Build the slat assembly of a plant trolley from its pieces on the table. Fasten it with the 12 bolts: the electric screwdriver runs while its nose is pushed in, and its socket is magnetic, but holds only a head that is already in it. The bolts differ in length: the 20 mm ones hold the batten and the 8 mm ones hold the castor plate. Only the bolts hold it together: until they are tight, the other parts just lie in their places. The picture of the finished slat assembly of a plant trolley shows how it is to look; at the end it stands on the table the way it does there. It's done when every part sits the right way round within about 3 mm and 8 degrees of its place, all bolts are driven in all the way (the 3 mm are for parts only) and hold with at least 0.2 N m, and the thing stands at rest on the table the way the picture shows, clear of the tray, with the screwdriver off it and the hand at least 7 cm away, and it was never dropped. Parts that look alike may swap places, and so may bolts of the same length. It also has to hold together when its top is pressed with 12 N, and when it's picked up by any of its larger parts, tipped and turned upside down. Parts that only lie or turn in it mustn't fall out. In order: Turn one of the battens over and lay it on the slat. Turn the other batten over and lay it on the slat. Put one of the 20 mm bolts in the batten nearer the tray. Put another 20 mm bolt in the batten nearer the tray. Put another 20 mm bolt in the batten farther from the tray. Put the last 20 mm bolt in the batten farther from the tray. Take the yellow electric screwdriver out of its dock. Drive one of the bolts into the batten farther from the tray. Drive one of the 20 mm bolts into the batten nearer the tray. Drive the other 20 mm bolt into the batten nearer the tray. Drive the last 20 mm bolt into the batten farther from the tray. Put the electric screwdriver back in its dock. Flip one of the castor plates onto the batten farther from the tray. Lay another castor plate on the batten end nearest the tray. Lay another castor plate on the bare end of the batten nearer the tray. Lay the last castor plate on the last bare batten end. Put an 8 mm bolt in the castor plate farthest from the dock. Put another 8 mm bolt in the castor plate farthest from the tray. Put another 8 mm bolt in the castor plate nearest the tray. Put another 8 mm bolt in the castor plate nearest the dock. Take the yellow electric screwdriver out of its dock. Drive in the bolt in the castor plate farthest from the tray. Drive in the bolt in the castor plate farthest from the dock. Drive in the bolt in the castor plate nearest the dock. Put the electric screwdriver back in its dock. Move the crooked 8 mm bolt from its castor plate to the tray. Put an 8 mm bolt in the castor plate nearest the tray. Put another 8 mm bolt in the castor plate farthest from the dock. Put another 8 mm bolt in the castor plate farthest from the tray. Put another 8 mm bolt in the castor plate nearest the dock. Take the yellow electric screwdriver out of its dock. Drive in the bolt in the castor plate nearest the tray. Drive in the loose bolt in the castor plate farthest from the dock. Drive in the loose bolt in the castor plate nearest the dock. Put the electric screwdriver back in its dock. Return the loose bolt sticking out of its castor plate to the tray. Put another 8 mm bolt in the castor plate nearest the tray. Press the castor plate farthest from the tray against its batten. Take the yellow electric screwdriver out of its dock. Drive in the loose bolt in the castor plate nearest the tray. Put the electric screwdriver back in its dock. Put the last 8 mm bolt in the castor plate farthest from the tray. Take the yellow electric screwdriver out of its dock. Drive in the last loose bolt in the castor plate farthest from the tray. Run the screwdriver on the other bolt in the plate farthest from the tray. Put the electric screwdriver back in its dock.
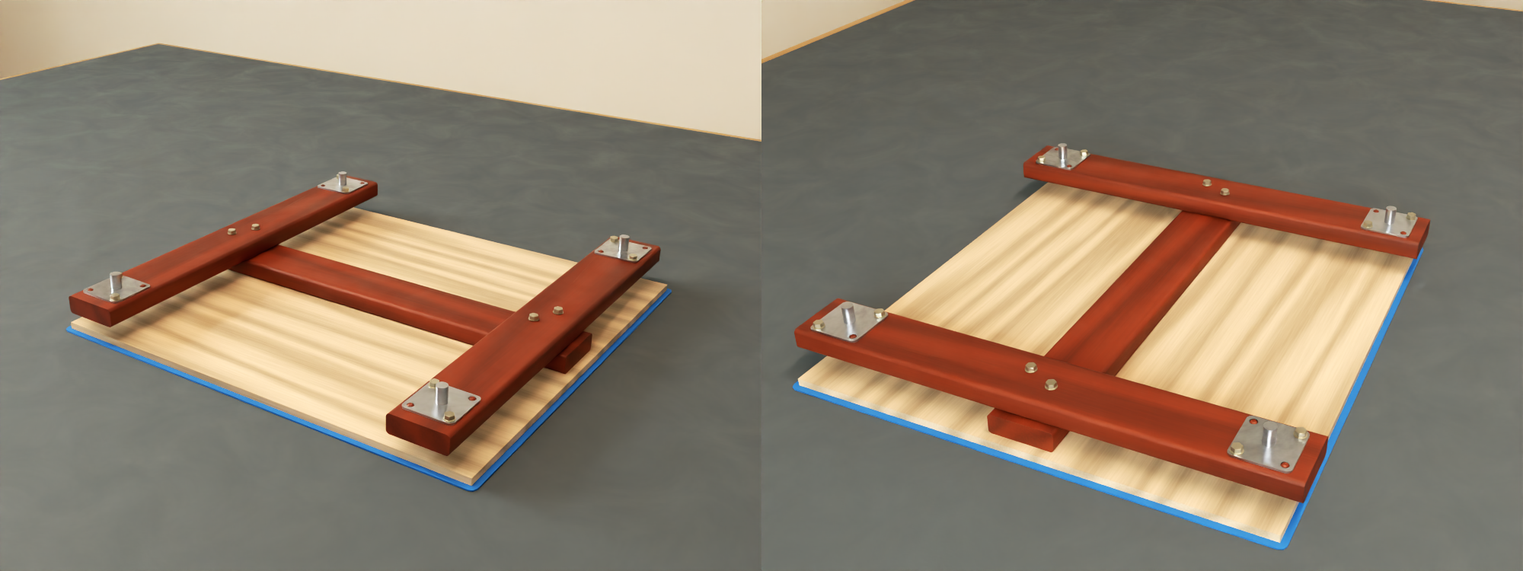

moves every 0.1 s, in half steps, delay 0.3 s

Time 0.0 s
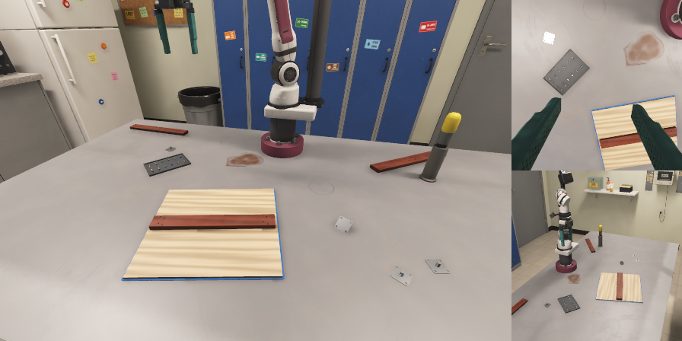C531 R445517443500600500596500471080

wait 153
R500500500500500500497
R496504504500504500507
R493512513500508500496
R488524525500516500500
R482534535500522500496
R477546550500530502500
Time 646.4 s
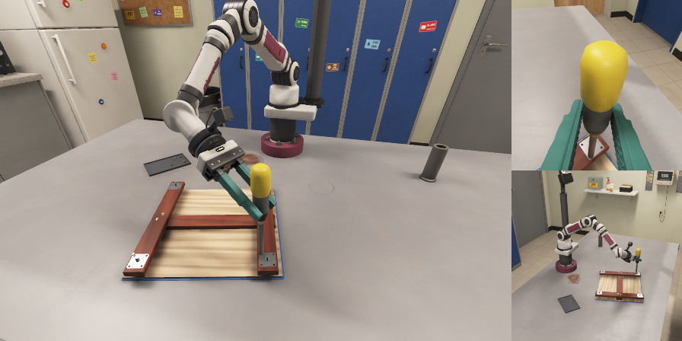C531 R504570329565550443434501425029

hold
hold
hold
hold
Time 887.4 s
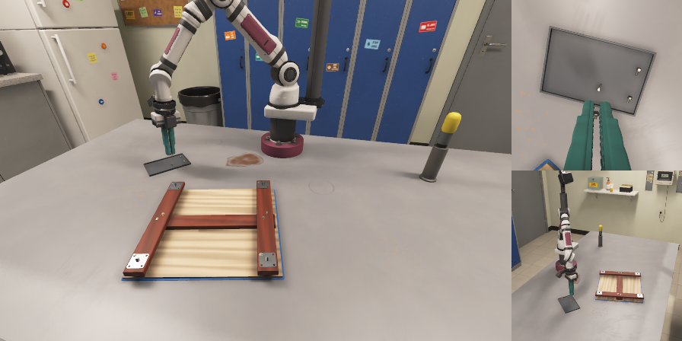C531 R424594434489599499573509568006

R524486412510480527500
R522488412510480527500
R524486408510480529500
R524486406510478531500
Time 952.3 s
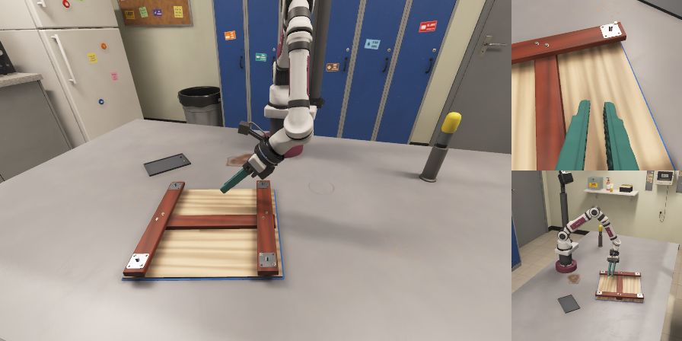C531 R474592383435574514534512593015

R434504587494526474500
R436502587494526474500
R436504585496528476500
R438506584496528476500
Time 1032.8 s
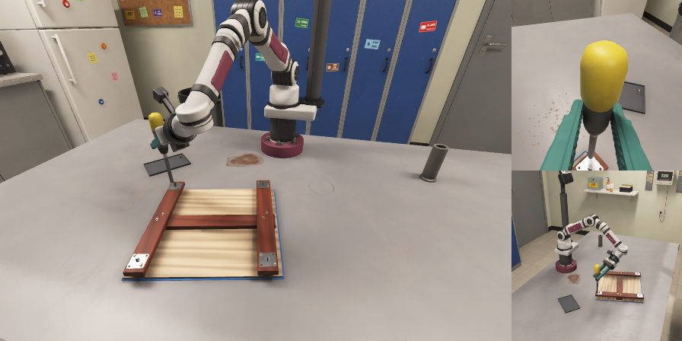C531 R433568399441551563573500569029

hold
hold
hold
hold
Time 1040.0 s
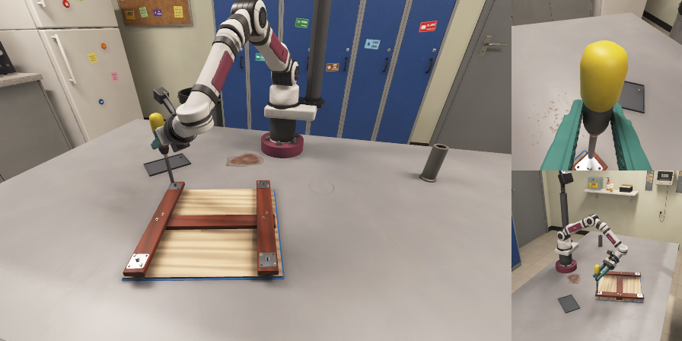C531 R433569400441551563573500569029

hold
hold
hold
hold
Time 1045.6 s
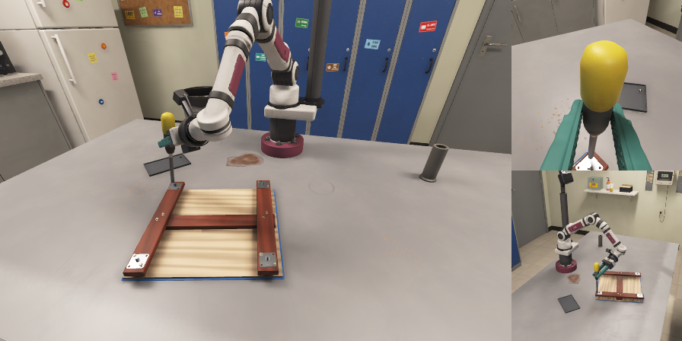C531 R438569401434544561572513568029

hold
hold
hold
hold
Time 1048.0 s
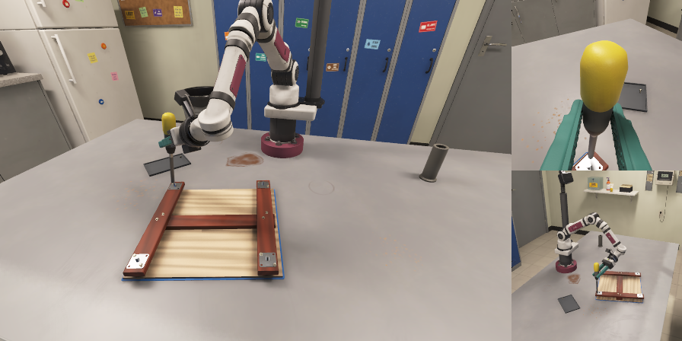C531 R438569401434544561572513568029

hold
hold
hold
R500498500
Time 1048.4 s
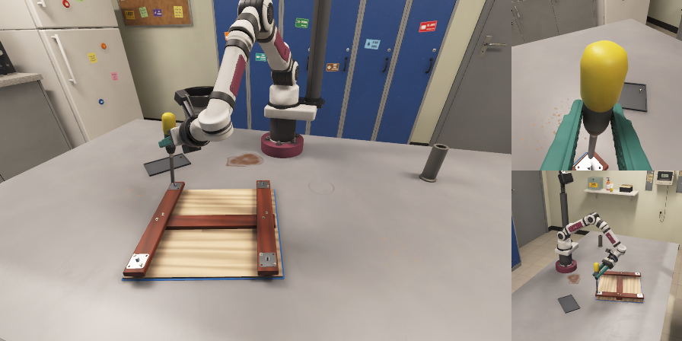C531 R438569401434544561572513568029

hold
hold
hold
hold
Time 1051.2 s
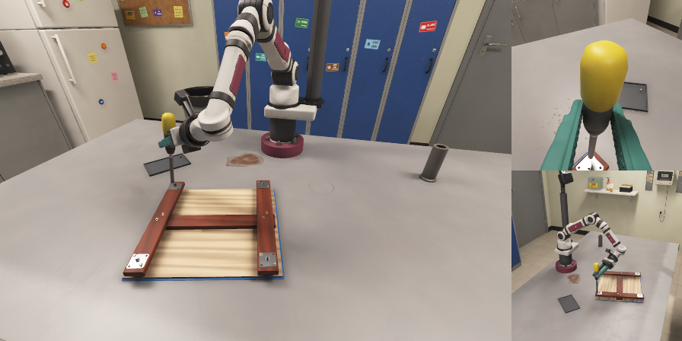C531 R437569401434544561572513568029

R504500500500500504500
R504500500498500504500
R504500502498500504500
R504500502498500504500
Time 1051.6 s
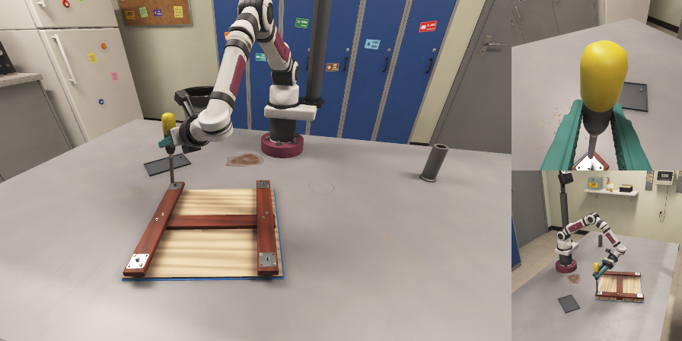C531 R438569401433544561572514568029

R504500502498500504500
R504500502
R504500500498500504500
R504500500
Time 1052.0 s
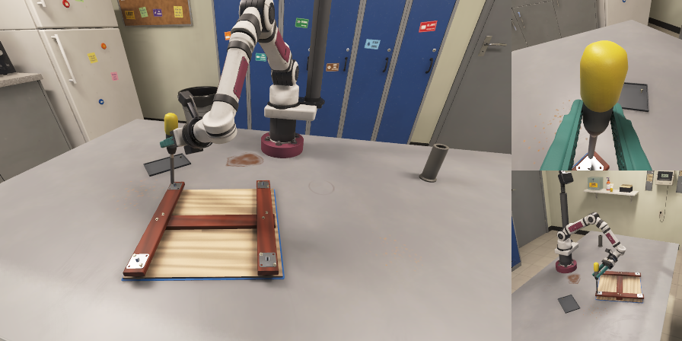C531 R439569401432542560571517568029

hold
hold
R500498500500500502500
hold
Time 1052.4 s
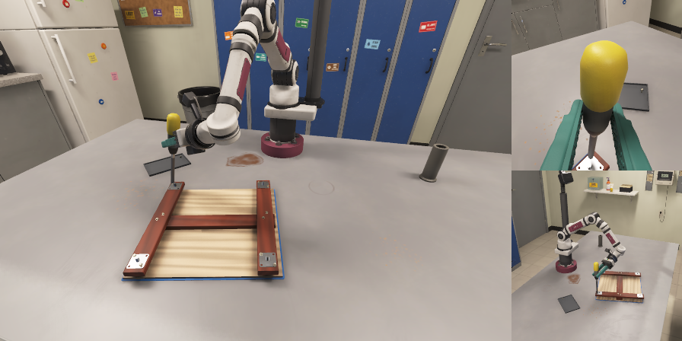C531 R439569401431541560571519568029

hold
hold
hold
hold
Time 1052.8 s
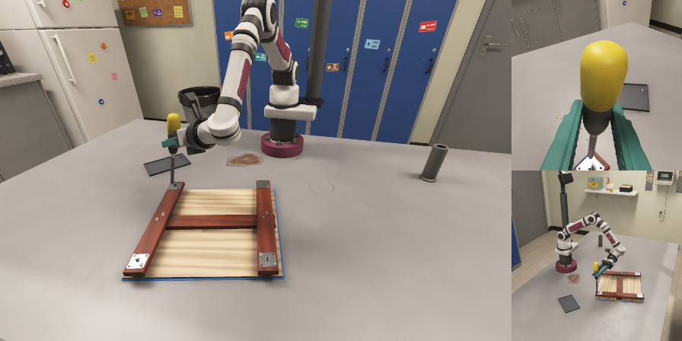C531 R439569401431540560570520568029

hold
hold
hold
hold
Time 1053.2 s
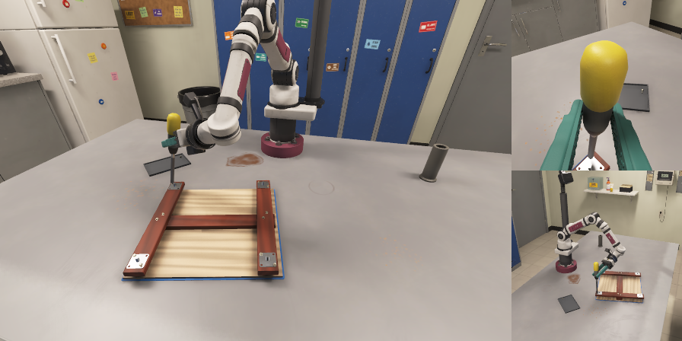C531 R439569401431540560570520568029

hold
hold
hold
hold
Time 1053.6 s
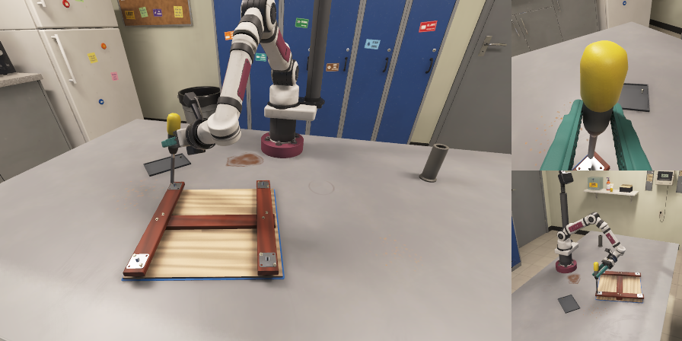C531 R439569401431540560570520568029

hold
hold
hold
hold
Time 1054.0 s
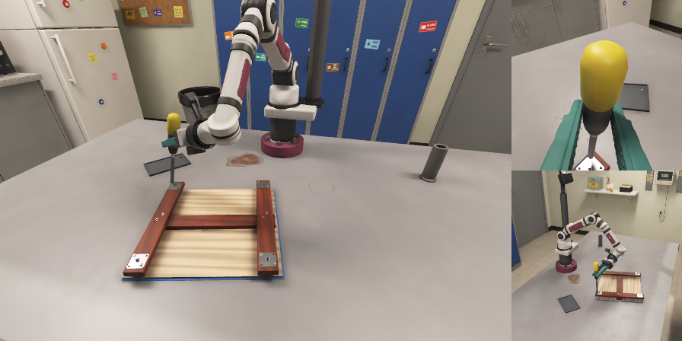C531 R439569401431540560570520568029

hold
hold
hold
hold
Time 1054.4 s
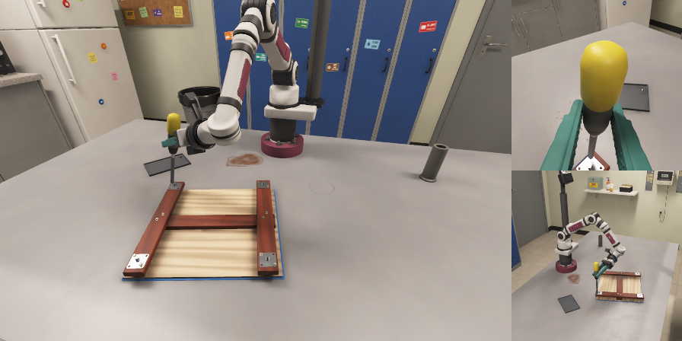C531 R439569401431540560570520568029

hold
hold
hold
hold
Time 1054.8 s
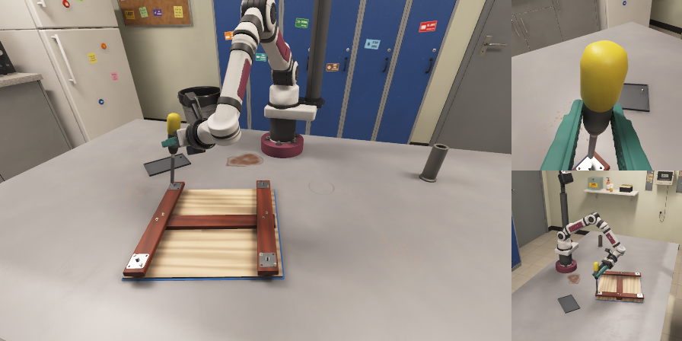C531 R439569401431540560570520568029

hold
hold
hold
hold
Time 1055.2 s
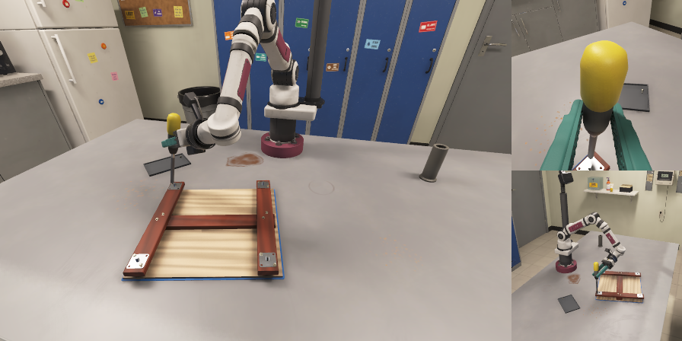C531 R439569401431540560570520568029

hold
hold
hold
hold
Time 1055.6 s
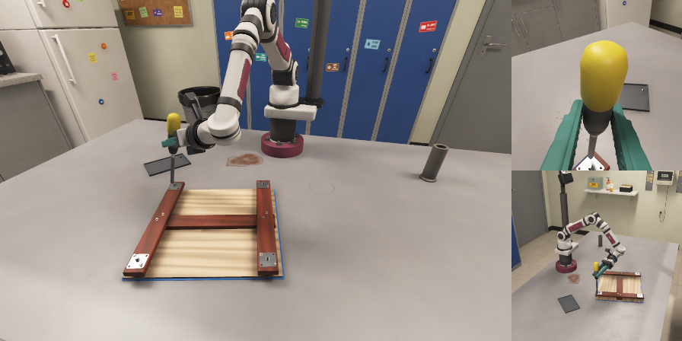C531 R439569401431540560570520568029

hold
hold
hold
hold
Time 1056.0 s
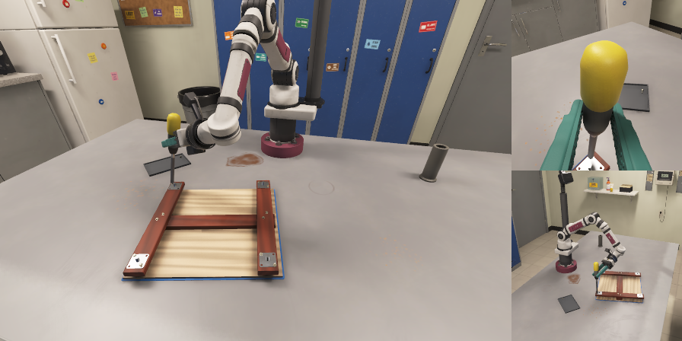C531 R439569401431540560570520568029

hold
hold
hold
hold
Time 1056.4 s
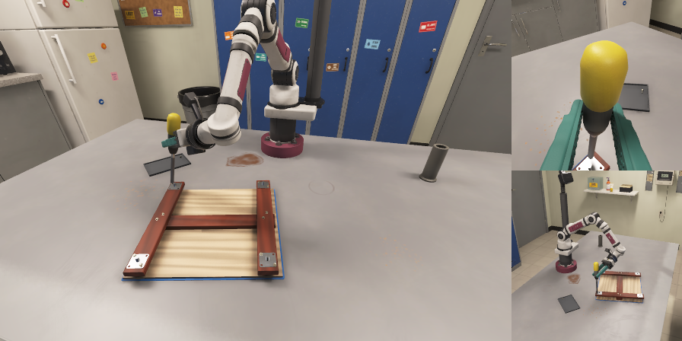C531 R439569401431540560570520568029

hold
hold
hold
hold
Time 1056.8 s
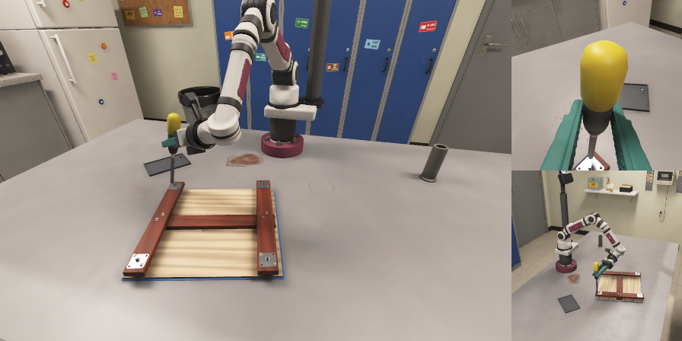C531 R439569401431540560570520568029

hold
hold
hold
hold
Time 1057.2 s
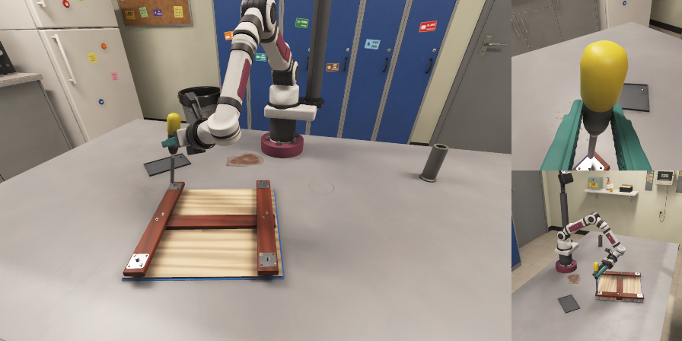C531 R439569401431540560570520568029

hold
hold
hold
hold
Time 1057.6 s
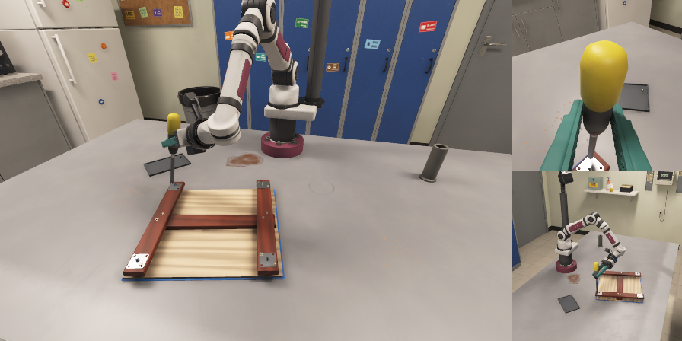C531 R439569401431540560570520568029

hold
R500500500500500498500
hold
R496500500500500498500
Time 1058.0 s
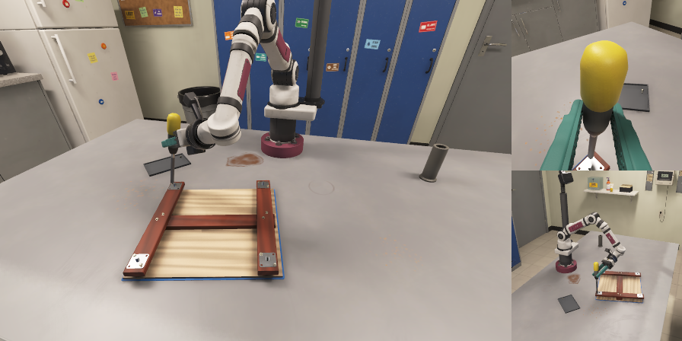C531 R439569401431540560570520568029

R494498498502500496500
R494498498502500496500
R496498498
R496498498502500498500
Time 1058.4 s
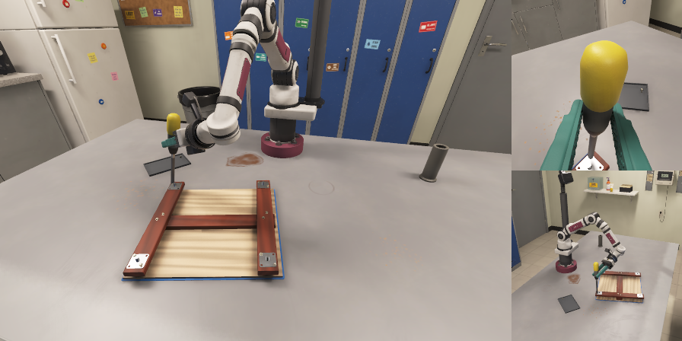C531 R439569401432542560571518568029

R496498498502500496500
R496500498
R496500498500500496500
R496498498502500496500
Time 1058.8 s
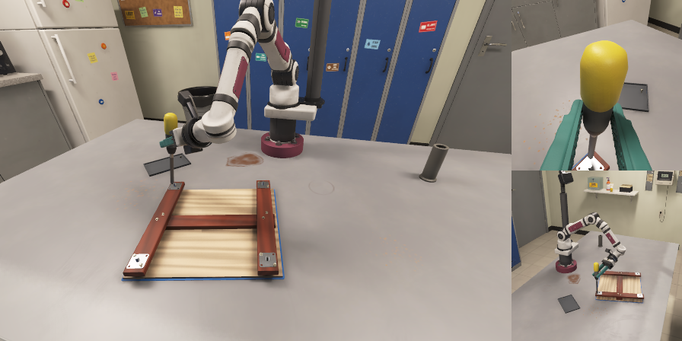C531 R438569401433543560571516568029

R496498498502498496500
R496498498500498496500
R496498498500500496500
R496498498502500496500
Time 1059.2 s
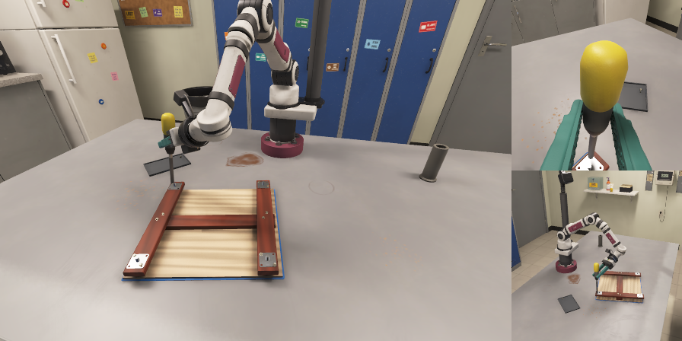C531 R437569401434545561572512568029

R496498496502500496500
R496500498502500496500
R496500498502500496500
R496500498502500496500
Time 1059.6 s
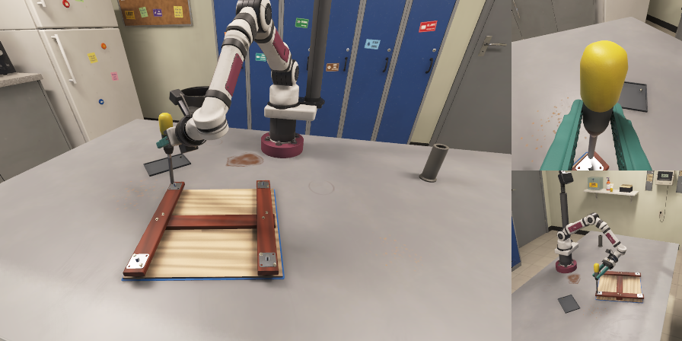C531 R436569401436546561572510569029

R494500498502500496500
R494500498502500496500
R496500498502500496500
R496500498502500496500
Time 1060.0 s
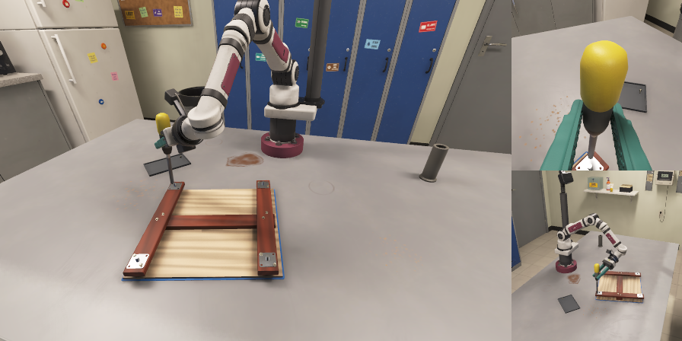C531 R435569400437547562573507568029

R496500498502500496500
R496498498500500496500
R496498498500498496500
hold
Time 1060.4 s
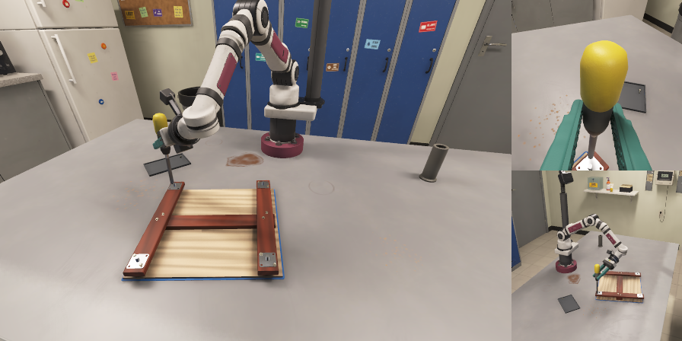C531 R434569400439549563573503568029

R500500500500500498500
hold
hold
hold
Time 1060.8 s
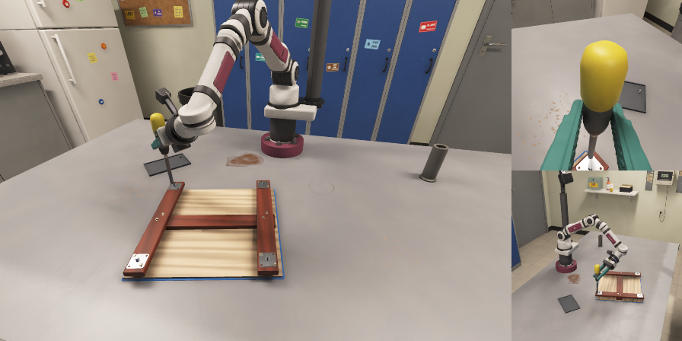C531 R433569400440550562572501569029

hold
hold
hold
hold
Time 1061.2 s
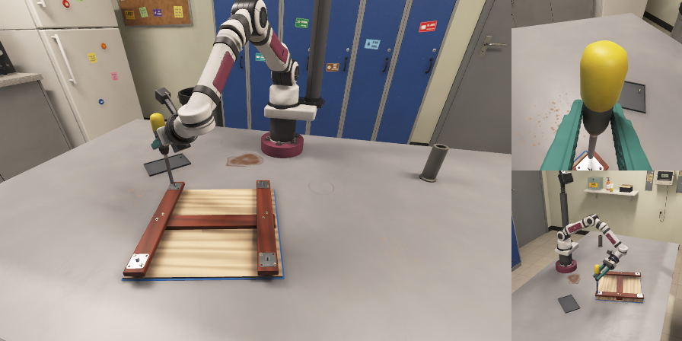C531 R433569400440550562573501569029

hold
hold
hold
hold
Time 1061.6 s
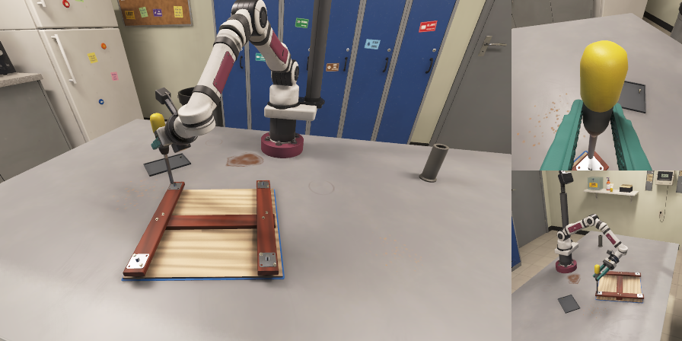C531 R433569400440550562573501569029

hold
hold
hold
hold
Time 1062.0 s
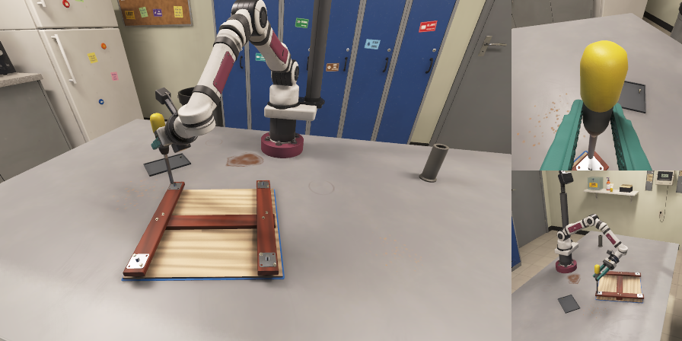C531 R433569400440550562573501569029

hold
hold
hold
hold
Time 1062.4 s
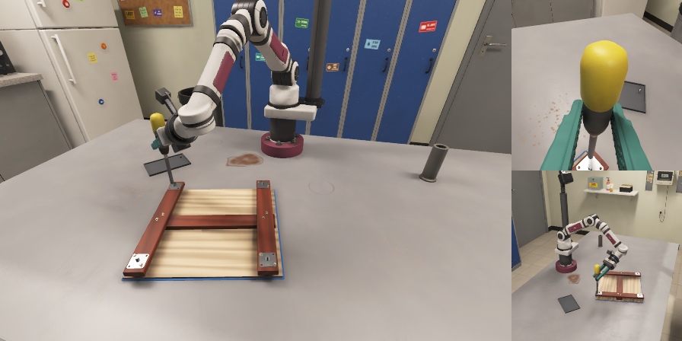C531 R433569400440550562573501569029

hold
hold
hold
hold
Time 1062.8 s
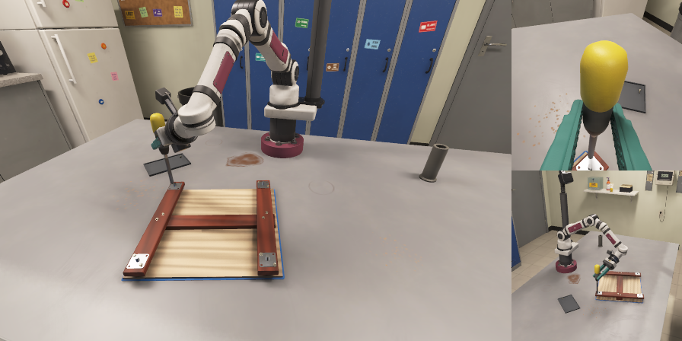C531 R433569400440550562573501569029

hold
hold
hold
hold
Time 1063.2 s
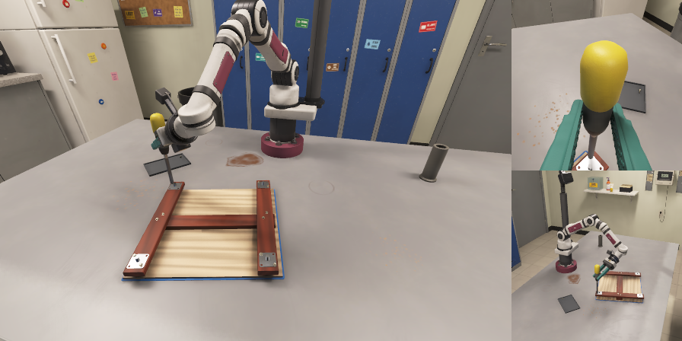C531 R433569400440550562573501569029

hold
hold
hold
hold
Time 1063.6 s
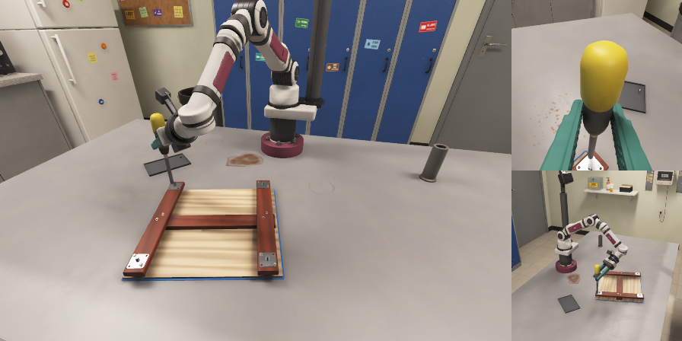C531 R433569400440550562573501569029

hold
hold
hold
hold
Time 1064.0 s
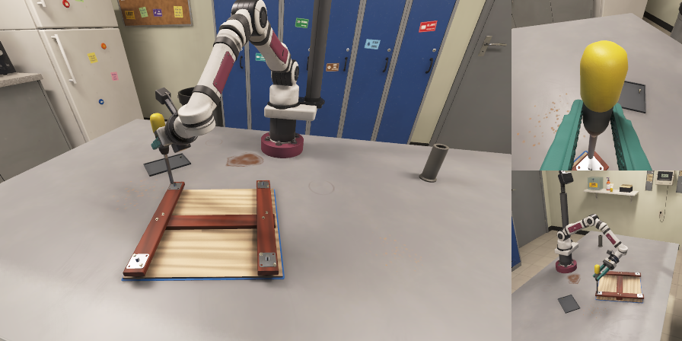C531 R433569400440550562573501569029

hold
hold
hold
hold
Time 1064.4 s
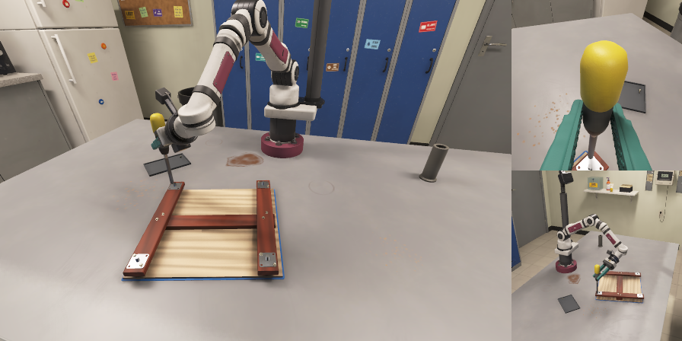C531 R433569400440550562573501569029

hold
hold
hold
hold
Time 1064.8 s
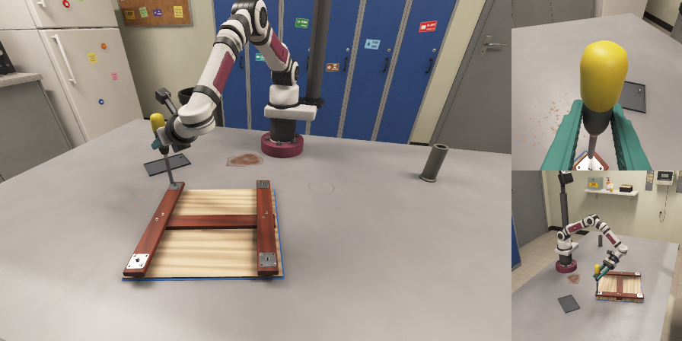C531 R433569400440550562573501569029

hold
hold
hold
hold
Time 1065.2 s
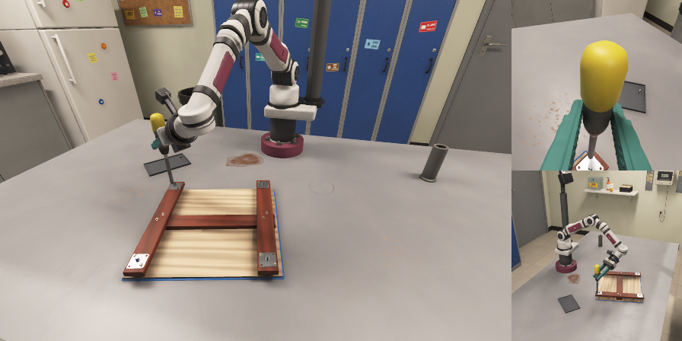C531 R433569400440550562573501569029

hold
hold
hold
hold
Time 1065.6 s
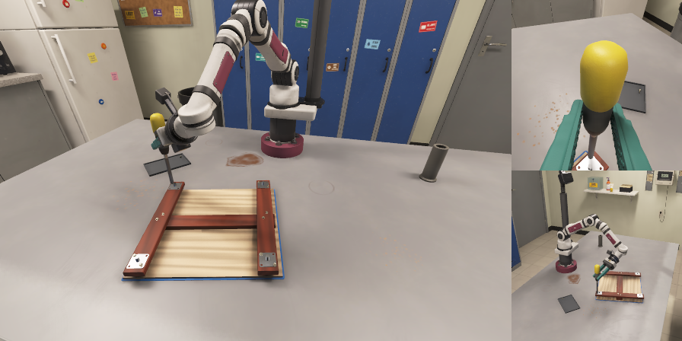C531 R433569400440550562573501569029

hold
hold
hold
hold
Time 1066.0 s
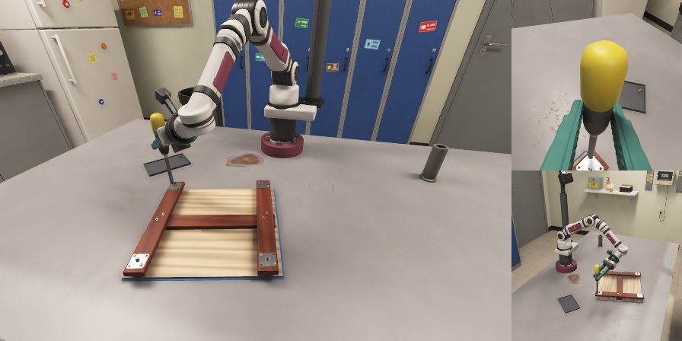C531 R433569400440550562573501569029

hold
hold
R500500500
R500502500
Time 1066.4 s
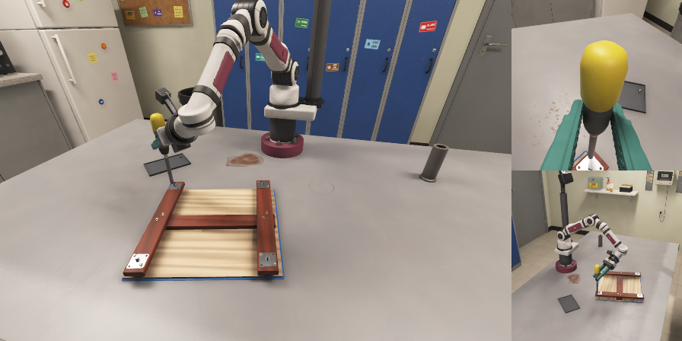C531 R433569400440550562573501569029

R500504500
R500506500
R500506500
R500506500
